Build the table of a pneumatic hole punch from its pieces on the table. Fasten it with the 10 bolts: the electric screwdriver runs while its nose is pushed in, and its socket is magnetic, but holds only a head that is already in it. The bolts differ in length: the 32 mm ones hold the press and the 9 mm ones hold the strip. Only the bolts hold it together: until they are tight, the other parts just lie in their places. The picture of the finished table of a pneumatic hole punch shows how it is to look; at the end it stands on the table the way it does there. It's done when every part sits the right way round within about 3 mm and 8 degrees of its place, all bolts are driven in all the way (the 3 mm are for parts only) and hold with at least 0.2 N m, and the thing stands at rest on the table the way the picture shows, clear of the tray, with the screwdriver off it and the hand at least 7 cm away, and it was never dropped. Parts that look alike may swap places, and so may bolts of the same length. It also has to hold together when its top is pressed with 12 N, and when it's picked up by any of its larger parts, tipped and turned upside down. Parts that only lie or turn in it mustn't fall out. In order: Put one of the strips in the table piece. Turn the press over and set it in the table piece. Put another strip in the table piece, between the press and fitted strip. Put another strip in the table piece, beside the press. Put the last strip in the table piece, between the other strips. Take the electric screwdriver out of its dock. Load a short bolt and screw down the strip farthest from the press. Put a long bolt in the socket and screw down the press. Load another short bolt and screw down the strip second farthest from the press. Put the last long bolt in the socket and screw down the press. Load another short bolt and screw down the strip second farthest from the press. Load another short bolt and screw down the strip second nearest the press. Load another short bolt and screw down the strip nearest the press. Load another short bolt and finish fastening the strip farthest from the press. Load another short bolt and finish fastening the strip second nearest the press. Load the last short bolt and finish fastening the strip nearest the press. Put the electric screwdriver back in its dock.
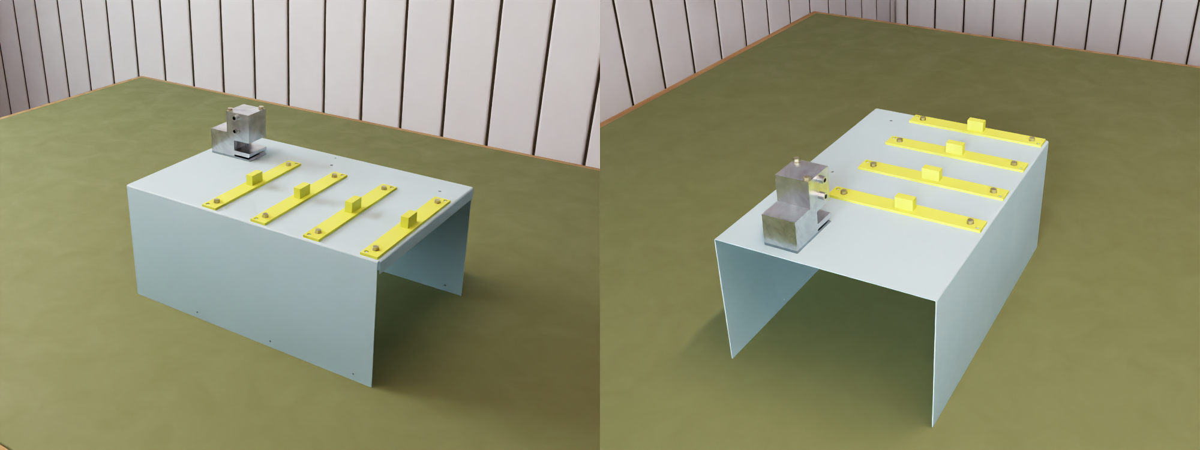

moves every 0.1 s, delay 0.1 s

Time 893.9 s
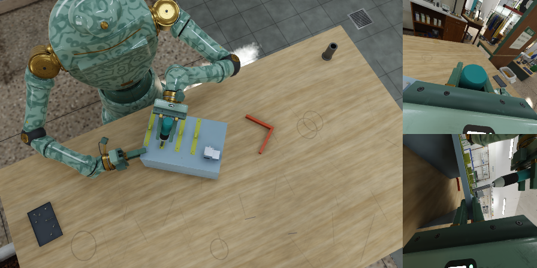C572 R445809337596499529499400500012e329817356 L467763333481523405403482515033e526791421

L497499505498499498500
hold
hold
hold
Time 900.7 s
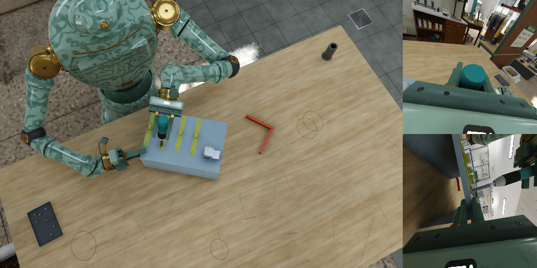C572 R445809337596499529499400500012e329817356 L464762335483523404402487514033e525790419

L499500497502500499500
L501501499
L501500501
hold
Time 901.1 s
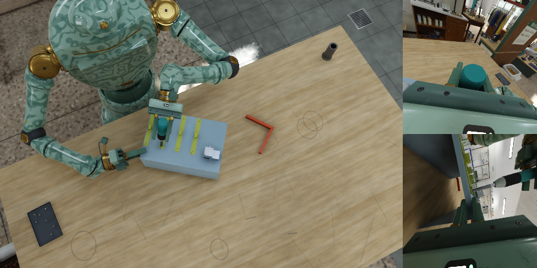C572 R445809337596499529499400500012e329817356 L464762333483526405402488514033e524788417

hold
hold
hold
hold
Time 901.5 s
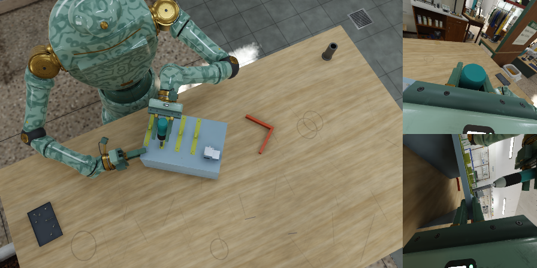C572 R445809337596499529499400500012e329817356 L464762333483526405402488514033e524788417

hold
hold
hold
hold
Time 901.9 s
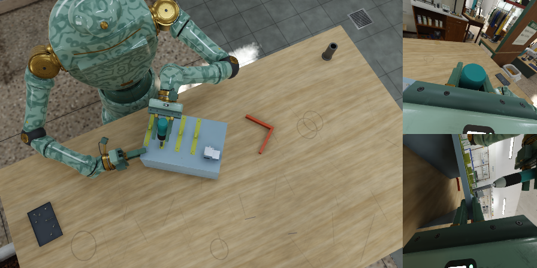C572 R445809337596499529499400500012e329817356 L464762333483526405402488514033e524788417

hold
L500500501
L500499501500500499500
L499499501501500499500
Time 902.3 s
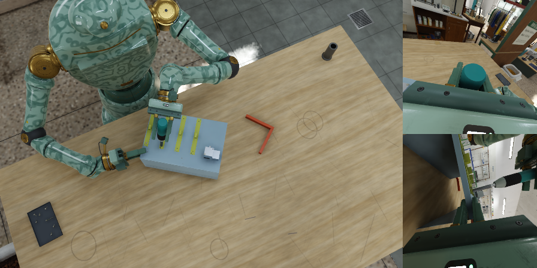C572 R445809337596499529499400500012e329817356 L464762333483526405402488514033e524788417

L498500500501500498500
L498500500
L498500500501500498500
hold
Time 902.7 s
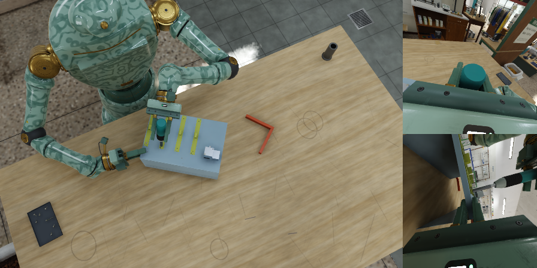C572 R445809337596499529499400500012e329817356 L463762333484528405401490514033e524787416

hold
hold
hold
L500500500
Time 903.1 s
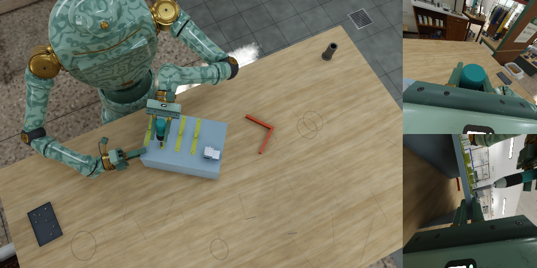C572 R445809337596499529499400500012e329817356 L463762333484528405401490514033e523787415

hold
hold
hold
hold
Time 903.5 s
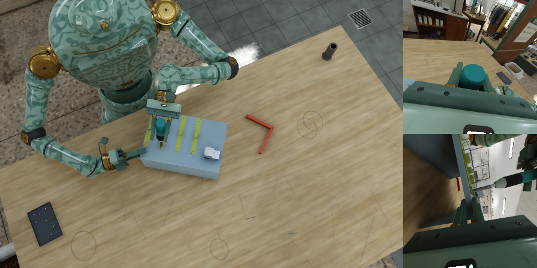C572 R445809337596499529499400500012e329817356 L463762333484528405401490514033e523786415

hold
hold
hold
L500500500500500499500
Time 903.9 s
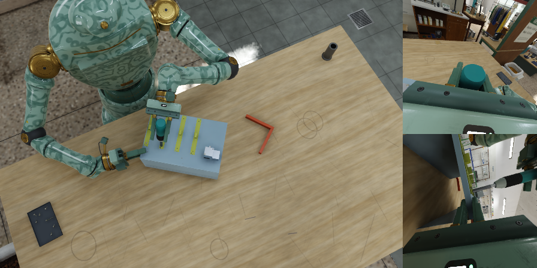C572 R445809337596499529499400500012e329817356 L463762333484528405401491514033e523786415

L499499499501500499500
L498498498501500498500
L497498498501500498500
L497498498501500498500
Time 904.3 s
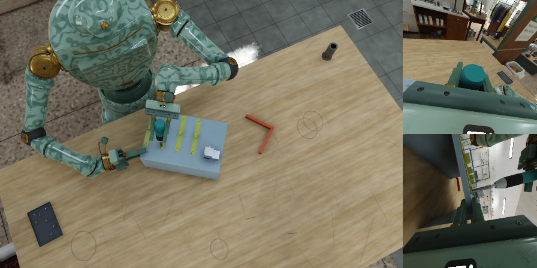C572 R445809337596499529499400500012e329817356 L462762332485530406401492513033e523785414

L496498498
L497498498501500498500
hold
hold
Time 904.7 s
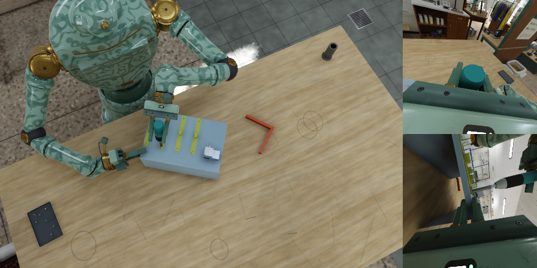C572 R445809337596499529499400500012e329817356 L461762331485531406401494514033e522784413

hold
hold
hold
hold
